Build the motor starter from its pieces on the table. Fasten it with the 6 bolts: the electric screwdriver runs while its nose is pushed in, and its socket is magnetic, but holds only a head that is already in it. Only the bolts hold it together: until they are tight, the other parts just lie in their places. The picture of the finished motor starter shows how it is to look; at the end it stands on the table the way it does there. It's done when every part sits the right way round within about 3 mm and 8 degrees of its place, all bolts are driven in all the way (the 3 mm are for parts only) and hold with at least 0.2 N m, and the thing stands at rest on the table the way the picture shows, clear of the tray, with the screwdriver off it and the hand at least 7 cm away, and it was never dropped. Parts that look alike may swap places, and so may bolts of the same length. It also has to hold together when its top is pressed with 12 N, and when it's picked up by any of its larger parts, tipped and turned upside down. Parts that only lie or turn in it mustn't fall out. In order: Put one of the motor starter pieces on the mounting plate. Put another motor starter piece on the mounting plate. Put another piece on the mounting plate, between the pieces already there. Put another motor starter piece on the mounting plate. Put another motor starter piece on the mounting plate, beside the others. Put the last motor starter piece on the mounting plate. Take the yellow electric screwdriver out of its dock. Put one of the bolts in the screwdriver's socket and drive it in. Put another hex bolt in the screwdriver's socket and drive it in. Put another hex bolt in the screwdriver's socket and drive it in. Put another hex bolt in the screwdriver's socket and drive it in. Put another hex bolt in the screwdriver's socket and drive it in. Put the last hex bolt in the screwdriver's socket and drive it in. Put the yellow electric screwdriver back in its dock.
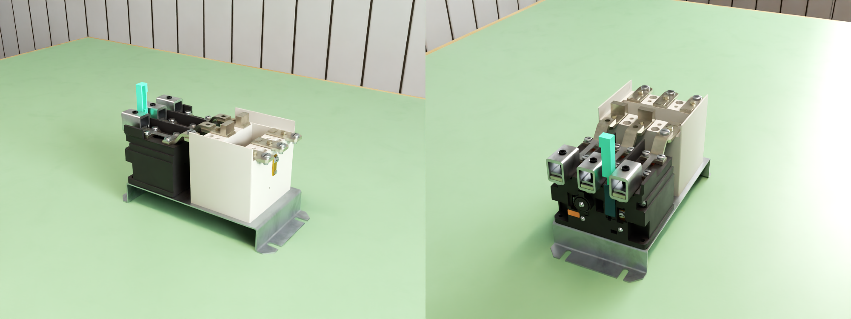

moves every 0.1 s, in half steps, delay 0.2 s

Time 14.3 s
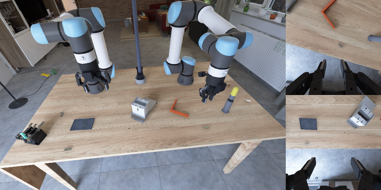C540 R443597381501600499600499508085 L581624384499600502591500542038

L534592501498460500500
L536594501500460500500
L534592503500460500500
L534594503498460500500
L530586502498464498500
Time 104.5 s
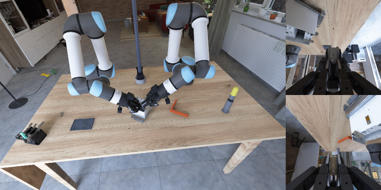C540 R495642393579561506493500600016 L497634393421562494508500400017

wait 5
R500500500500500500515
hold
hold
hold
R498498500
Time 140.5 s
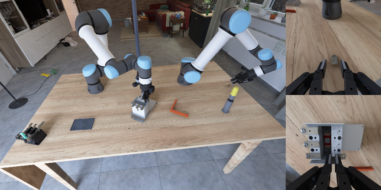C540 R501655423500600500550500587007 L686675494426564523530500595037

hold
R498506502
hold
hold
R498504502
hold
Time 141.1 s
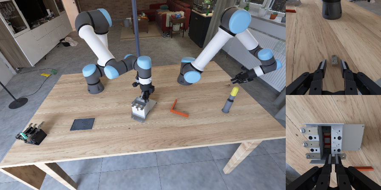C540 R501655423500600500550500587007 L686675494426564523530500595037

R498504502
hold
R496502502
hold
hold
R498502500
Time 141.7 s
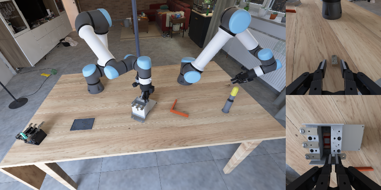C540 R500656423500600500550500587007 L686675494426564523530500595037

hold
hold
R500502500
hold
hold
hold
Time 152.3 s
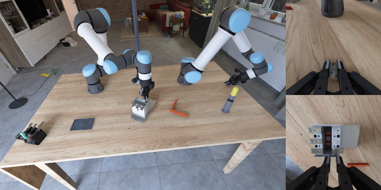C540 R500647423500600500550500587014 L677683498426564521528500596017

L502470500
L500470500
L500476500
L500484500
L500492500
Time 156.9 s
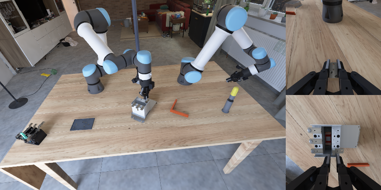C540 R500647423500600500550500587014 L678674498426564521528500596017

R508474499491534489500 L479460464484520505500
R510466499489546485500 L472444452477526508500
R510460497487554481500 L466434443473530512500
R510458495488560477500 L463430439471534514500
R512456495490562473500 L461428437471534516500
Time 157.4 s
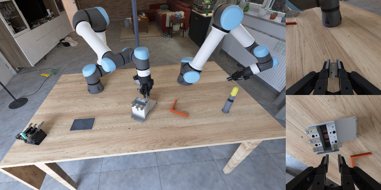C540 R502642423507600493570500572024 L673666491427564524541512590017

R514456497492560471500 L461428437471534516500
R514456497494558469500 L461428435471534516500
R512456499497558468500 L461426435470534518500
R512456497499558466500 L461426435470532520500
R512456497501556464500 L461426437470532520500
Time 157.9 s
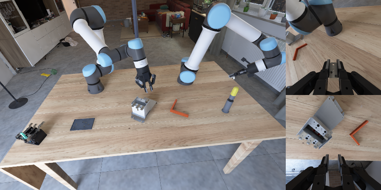C540 R505630422523594477595482524024 L663647474428562531564541566017

R512456497501556462500 L461428437470532520500
R512456497503554460500 L459430438472532520500
R512456495505552458500 L453440440472532520500
R515462493507548458500 L442452445472532522500
R517474491507538464500 L428468448472532524500
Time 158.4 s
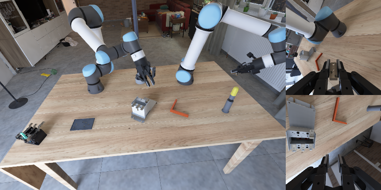C540 R508618421538584461583450475024 L652627456429560537570565529017

R519492487504528470500 L418482451470530522500
R522512482503518482500 L411494455470530522500
R522524480503510490500 L405498458470530524500
R517522483 L405500460472530524500
R511516491 L405500460472530524500
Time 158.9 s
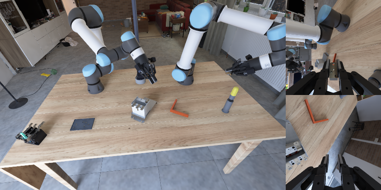C540 R513613418548574452553433449024 L632619443430557543558580489017

R504508496 L405502462472528524500
L402500466472528524500
L402500468470528526500
L400500472472528526500
L399502478472526526500
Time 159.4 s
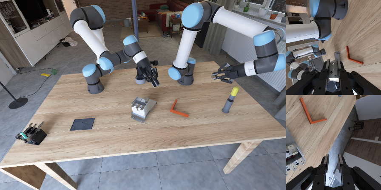C540 R516617416548573452551432447024 L606619433431553550532583455017

R500500500 L397502482472528528500
L397500484472526528500
L399500484474526528500
L399500484474526528500
L399502482474526530500
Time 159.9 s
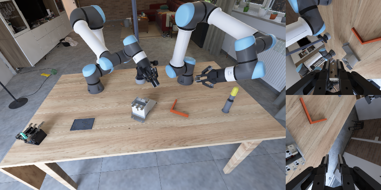C540 R516617416548573452551432448024 L578619427433550555496571430017

L397502484471524532500
L399504482473524532500
L401510478474524530500
L404518474473524532500
L410530469473522532500
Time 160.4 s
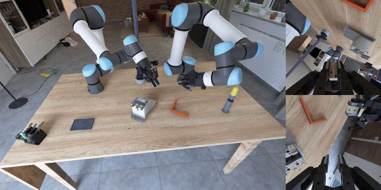C540 R516617416548573452551432448024 L550619423434546560460546421017

L415538461475522532500
L427542460477520530500
L439540465480516526500
L456530474484510519500
L473520482491506511500
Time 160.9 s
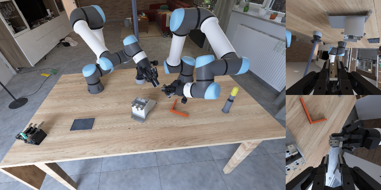C540 R516617416548573452551432448024 L527627415436541565433513427017

L489510491496502506500
hold
hold
hold
L500500498
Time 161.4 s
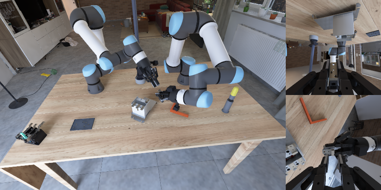C540 R516617416548573452551432448024 L520631411436540566428500430017

hold
L500500500
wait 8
R502502498500500500492
R502506496
R504510494
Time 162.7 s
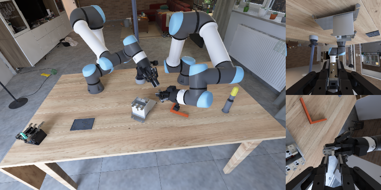C540 R516617416548573452551432448024 L520631411436540565429500430017

R509516491
R511518489
R511518489
R509514491498500500500
R506510495
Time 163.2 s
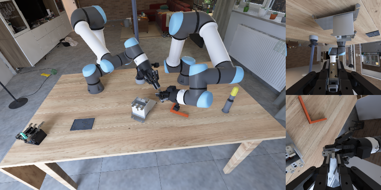C540 R517620414548573452551432447016 L520631411436540565429500430017

R504504496
hold
R500500498
R500500500500500500484
hold
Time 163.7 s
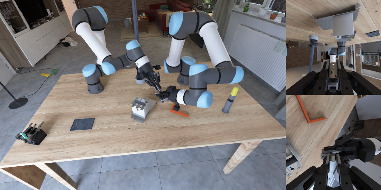C540 R519622412548573451551432448016 L520631411436540565429500430017

R500500500
hold
hold
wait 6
L500500500500500500515
hold
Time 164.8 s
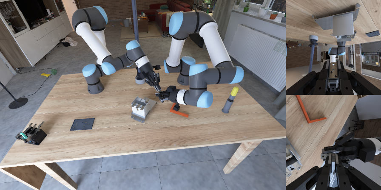C540 R519622412548573452551432448007 L520631411436540565429500430017

hold
hold
hold
L504496496
L511492489
L522488480
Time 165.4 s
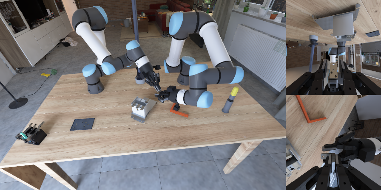C540 R519622412548573451551432448007 L520631411436540565429500430032

L528482472
L528482472
L522486478
L513492485
hold
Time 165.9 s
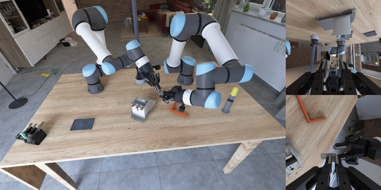C540 R519622412548573451551432448007 L526627405436540565429500430032

hold
hold
hold
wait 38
R498502502504502500500 L506500500502498496528
R494506505510508499500 L516500503505496488500
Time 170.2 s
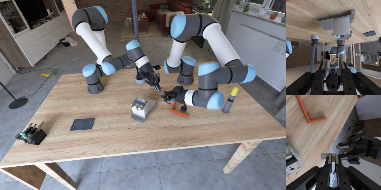C540 R519622412548573451551432448007 L527626404436540565429500430032

R485512509518516499500 L530498504508490479500
R477518512528526498500 L548498508513482465500
R468524518536536499500 L563498509518476455500
R464528521540542501500 L571498512520472449500
R462530523542546503500 L577498512520468447500
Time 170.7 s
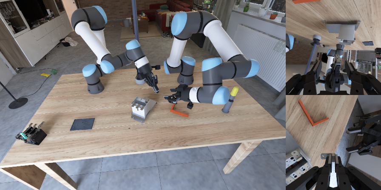C540 R515626414542580458541441430007 L535626405438547563438520424060

R460532523542550505500 L579498512518464445500
R460532523540552507500 L581500513518462447500
R460530523537552509500 L581498515518462449500
R460530523535552513500 L579498514516460449500
R462530523533554515500 L579498512514456449500
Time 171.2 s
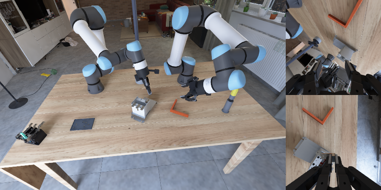C540 R505634420525594476503474403007 L556626408446564554483555418060

R464530521529552516500 L577498512514454451500
R466534519525550516500 L579498512512454453500
R473534514519540516500 L579498512510452455500
R481534511513528511500 L579498512510450457500
R487530507507516507500 L579496512507448458500
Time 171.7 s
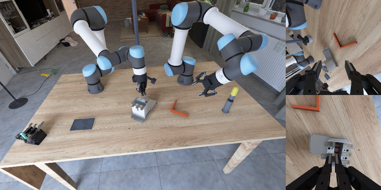C540 R495643426505600495458498409007 L578626412457580543543560432060

R494524504 L579498512505446458500
R500512500500502500500 L579498512503446462500
R500506500 L581498513503444464500
R500500500500500500500 L579498512501444466500
L581498513499442466500
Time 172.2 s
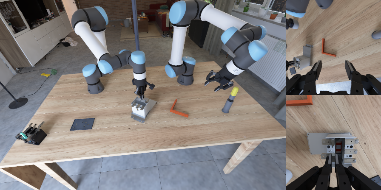C540 R493649427501600500448501414007 L599625415470591530587539469060

L581498513497442468500
L579496512494440469500
L579494510492440471500
L579496510492440475500
L575496512490442477500
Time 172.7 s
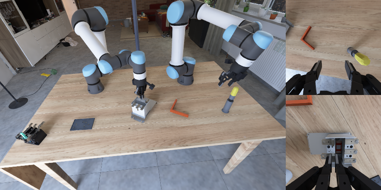C540 R493649427501600500449501414007 L621625418485598515597512522060

L567496511489446481500
R500500500 L555498508491456485500
L538500505493470489500
L520500504495484494500
L508500501
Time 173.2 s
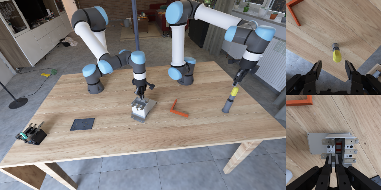C540 R493649427501600500449501414007 L639624421497600502576501565060

hold
L500500500500500498500
L500500500
hold
hold
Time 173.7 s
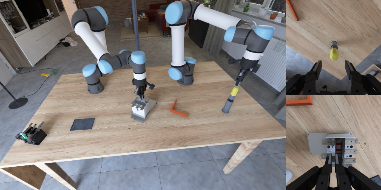C540 R493649427501600500449500414007 L640624421500600501573500569060

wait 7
R500502500
R500506500
R500512500
R502518500
R502520500
R500518500
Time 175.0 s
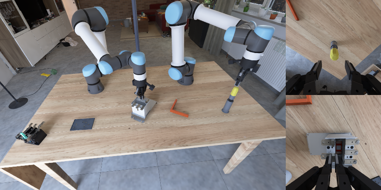C540 R493651427501600500449500414007 L641624421500600501573500569060

R500512500
R502506500
R502504500
R500506500
R500508500
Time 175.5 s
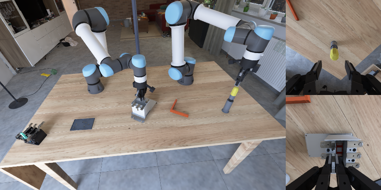C540 R493655427501600500449500414007 L641624421500600501573500569060

hold
hold
R498506500500500500500
hold
R498506502
hold
R496506502
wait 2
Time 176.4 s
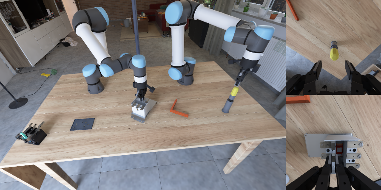C540 R493655427501600500449500414007 L641624421500600501573500569060

R496506504
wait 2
R496506502
hold
R498506502
hold
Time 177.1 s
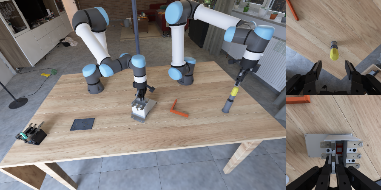C540 R493655427501600499449500414007 L640624421500600501573500569060

hold
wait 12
R498506502502500500514
R498506502502500500507
hold
R500498500
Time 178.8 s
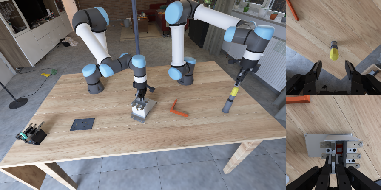C540 R493655427501600500449500414012 L641624421500600501573500569060

R500492498
R500480500
R500468500
R500464500
R500470500500500502500
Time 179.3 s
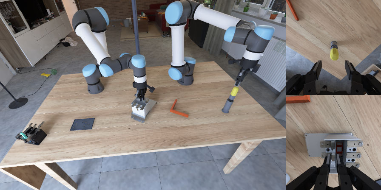C540 R493654427501600500449501414014 L640624421500600501573500569060

R500480500
hold
hold
hold
hold
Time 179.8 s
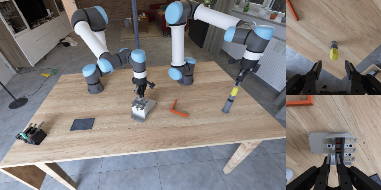C540 R493647427500600500449500414014 L641624421500600501573500569060

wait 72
R496500500500498500540
R484500495500494500540
R465500489500490500540
R443498483500482500512
R426498478500476500500
R412498475500472500500
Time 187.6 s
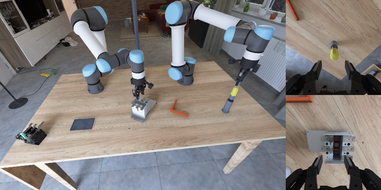C540 R489647426500600500452500412055 L640624421500600501573500569060

R402500474500470500500
R400500474500468500500
R400500472500468502500
R398500472500468502500
R398500472500470502500
